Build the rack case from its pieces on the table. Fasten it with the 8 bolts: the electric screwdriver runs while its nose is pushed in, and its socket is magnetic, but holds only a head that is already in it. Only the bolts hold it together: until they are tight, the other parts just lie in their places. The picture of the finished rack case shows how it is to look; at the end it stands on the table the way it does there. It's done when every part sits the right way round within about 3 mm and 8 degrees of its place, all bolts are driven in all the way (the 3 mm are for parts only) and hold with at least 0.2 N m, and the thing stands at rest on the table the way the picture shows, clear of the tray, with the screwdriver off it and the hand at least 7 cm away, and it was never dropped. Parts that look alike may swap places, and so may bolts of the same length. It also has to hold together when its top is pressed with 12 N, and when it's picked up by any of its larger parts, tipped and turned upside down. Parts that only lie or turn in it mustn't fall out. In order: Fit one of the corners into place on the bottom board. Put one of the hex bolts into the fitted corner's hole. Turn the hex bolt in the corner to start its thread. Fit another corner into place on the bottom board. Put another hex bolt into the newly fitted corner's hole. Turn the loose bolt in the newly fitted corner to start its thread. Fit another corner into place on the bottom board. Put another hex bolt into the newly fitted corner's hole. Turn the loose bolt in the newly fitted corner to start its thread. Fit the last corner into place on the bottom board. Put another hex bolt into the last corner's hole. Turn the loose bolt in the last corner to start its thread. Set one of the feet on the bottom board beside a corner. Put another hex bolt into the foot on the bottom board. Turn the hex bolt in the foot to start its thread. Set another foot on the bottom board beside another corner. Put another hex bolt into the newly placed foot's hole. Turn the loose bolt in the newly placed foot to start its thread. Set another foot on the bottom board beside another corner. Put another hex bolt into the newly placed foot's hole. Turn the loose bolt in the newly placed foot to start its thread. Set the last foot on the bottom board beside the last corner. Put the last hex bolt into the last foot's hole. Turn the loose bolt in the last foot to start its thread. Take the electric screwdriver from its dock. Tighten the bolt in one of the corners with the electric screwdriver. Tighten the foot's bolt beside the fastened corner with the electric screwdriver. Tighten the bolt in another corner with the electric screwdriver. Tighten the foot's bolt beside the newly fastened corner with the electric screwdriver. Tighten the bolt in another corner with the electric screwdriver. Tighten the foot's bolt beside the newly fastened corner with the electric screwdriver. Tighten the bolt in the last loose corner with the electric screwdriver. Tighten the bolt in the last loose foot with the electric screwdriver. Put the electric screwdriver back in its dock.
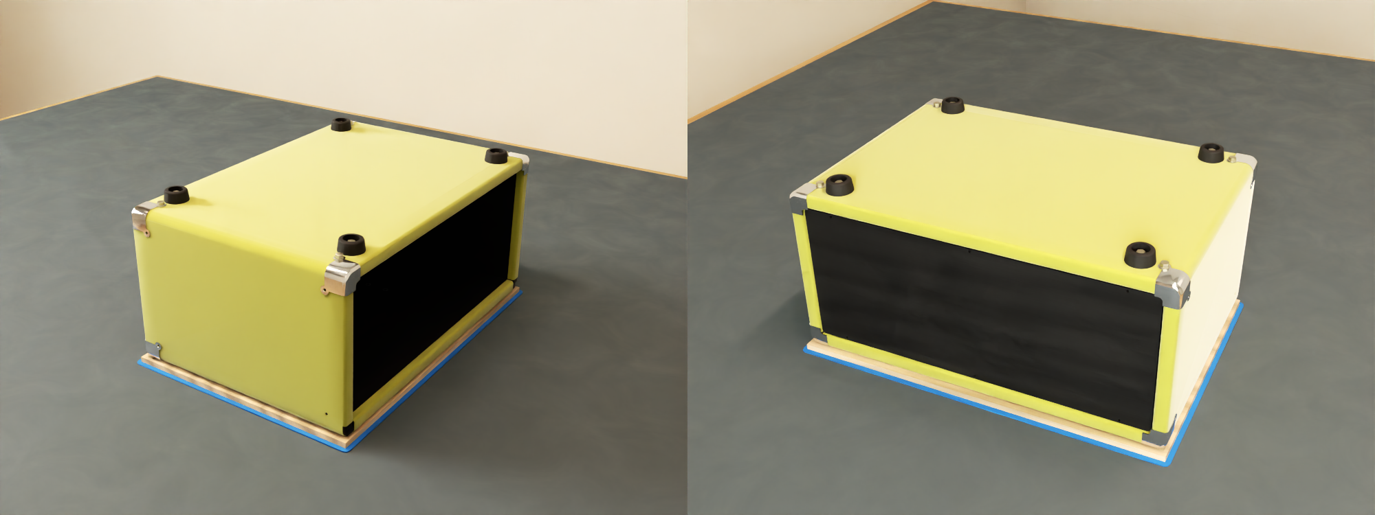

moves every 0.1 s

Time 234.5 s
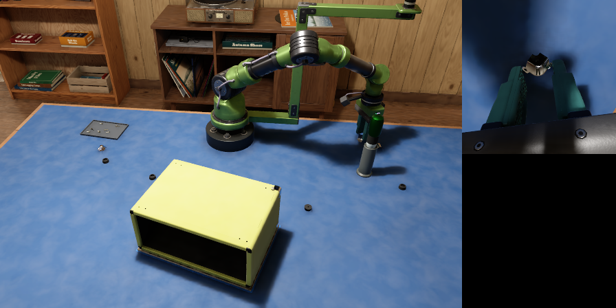C538 R612699528500600500475501597030e547607500

R493467484498505499500
R491460480497507498500
R489455476496508497500e470474503
R488453474495509497500
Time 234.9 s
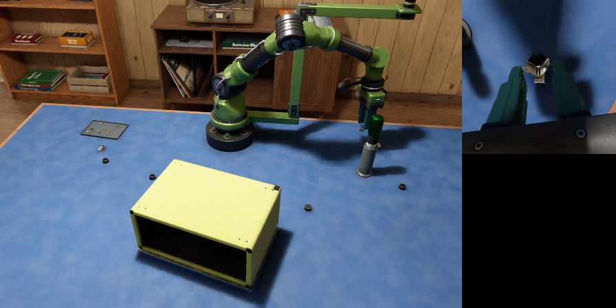C538 R608682520504600495484506599030e536596501

R487454473495509498500
R487455474496509498500
R487455474496510498500
R486458472495510497500
